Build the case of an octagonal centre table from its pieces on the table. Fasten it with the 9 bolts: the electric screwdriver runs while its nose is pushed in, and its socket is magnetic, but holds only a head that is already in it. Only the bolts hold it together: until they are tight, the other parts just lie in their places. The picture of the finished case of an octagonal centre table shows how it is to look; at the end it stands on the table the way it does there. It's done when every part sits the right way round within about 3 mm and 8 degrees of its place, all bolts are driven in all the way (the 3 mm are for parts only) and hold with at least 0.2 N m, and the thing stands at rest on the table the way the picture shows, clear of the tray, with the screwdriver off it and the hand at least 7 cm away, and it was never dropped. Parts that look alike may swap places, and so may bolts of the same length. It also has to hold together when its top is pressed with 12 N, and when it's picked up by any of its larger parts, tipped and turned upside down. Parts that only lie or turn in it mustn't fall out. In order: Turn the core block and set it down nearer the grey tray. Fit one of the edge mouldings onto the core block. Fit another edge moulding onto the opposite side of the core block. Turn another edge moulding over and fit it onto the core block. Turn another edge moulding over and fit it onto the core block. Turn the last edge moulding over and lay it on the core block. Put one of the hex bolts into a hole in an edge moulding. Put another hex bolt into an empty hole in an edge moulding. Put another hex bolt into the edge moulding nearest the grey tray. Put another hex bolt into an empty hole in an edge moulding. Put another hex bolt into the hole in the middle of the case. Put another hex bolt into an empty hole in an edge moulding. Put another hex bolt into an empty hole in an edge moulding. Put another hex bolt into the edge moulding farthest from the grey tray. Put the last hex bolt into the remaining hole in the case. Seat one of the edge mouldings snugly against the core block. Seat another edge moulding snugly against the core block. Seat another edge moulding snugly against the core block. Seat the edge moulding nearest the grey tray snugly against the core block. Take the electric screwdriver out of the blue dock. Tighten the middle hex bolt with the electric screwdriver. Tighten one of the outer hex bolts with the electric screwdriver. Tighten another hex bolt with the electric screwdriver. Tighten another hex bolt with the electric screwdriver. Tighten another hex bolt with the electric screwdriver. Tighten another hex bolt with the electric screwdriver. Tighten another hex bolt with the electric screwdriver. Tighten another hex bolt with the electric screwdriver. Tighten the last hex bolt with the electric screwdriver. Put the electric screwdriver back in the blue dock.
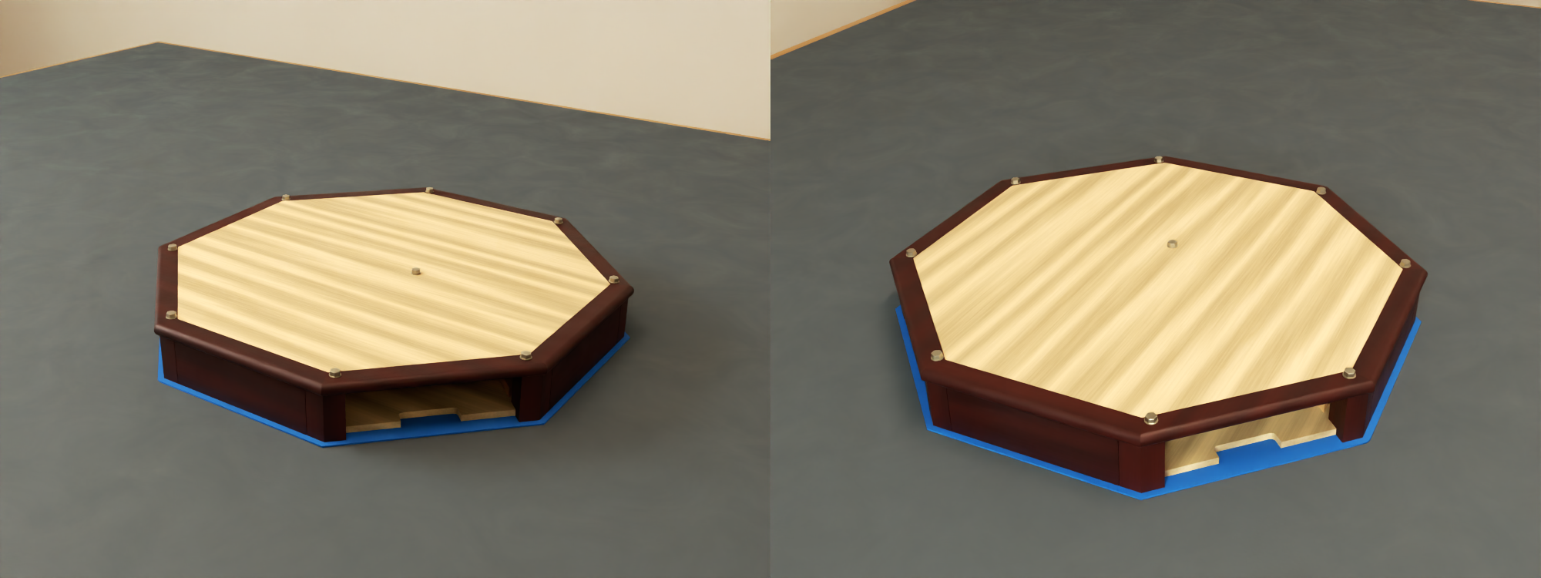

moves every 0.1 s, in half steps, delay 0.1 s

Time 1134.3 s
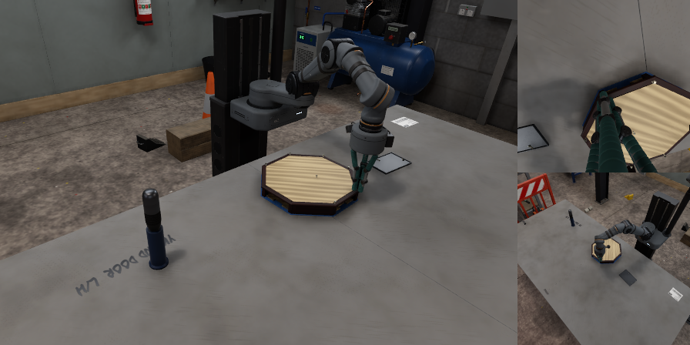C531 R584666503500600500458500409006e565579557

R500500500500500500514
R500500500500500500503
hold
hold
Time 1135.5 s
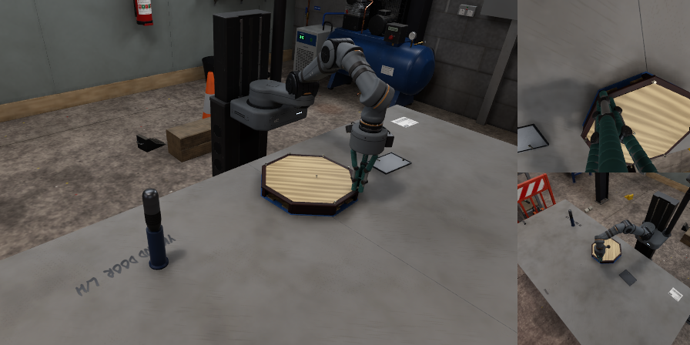C531 R584666503500600500458500409009e565579557

R498498502
R498498502
R498496502
R498496504
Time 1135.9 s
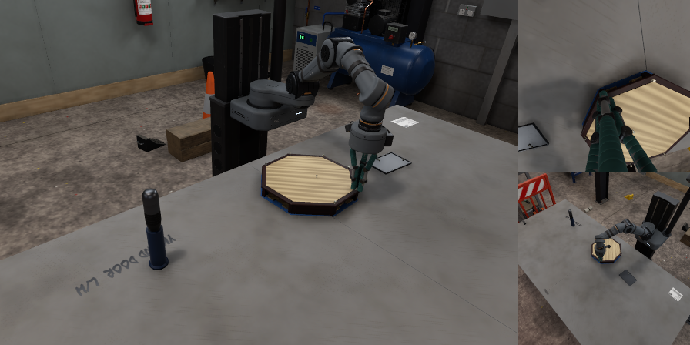C531 R584665503500600500458500409009e565578558

R498496504
R498498504
hold
hold
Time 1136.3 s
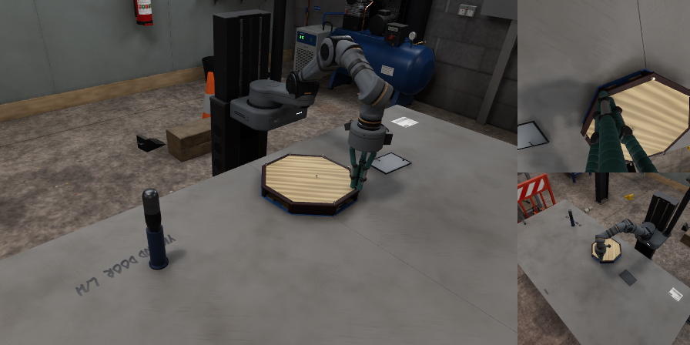C531 R583664504500600500458500409009e565577559

R500498500
hold
R500500500
hold
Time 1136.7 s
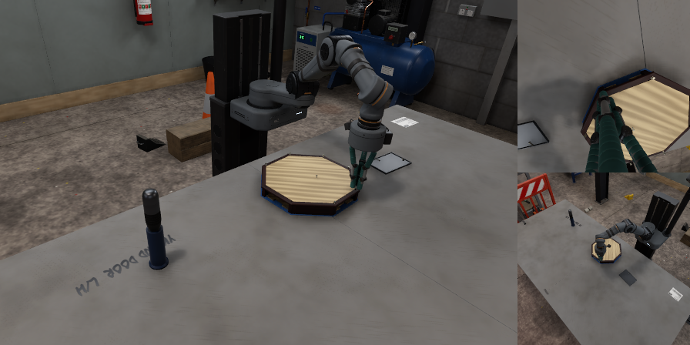C531 R583664504500600500458500409009e565577559

hold
hold
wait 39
R500492502
R500476502
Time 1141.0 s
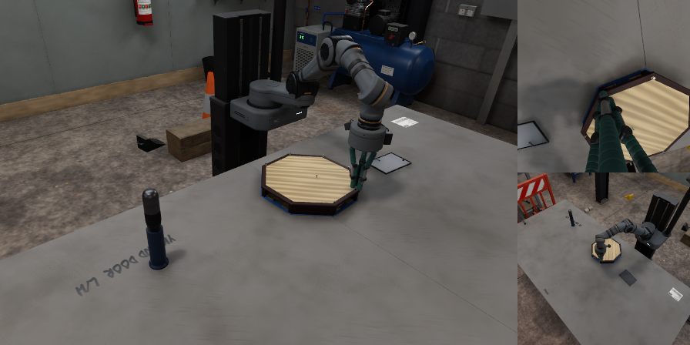C531 R583664504500600500458500409009e565577559

R509470515
R525476538
R539486561
R550496579e531482564
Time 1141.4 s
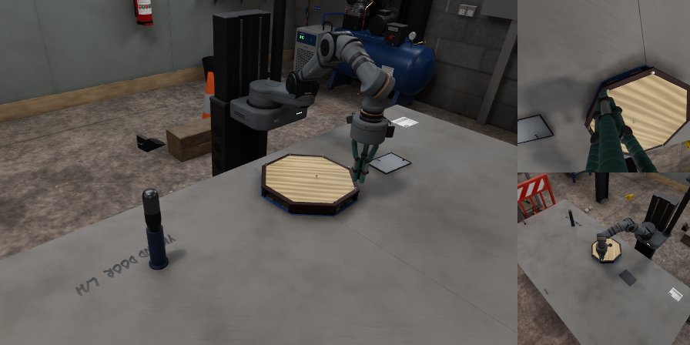C531 R585659508500600500458500409009e566574563

R552502584500498502500
R554504586
R552504586
R554504586
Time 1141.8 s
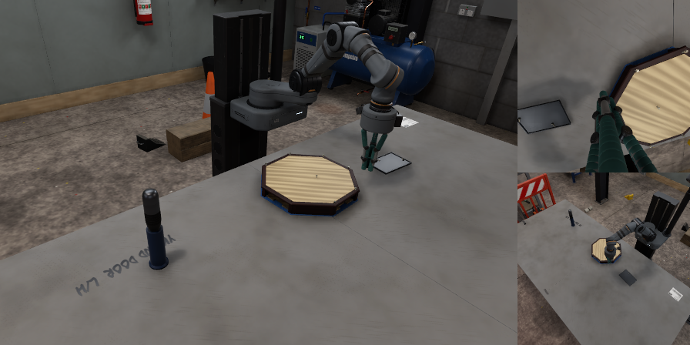C531 R597659526499600500459499409009e572569577

R554502586502498500500
R554504586
R554504584500498500506
R554504586
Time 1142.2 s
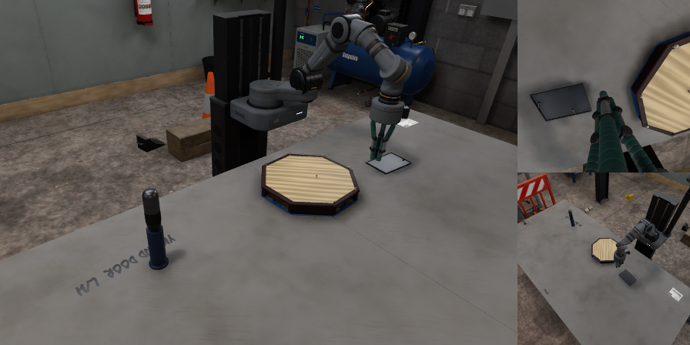C531 R609660545499600500459500409009e577566591

R548508581
R541516565502500500496
R527526546
R518536529
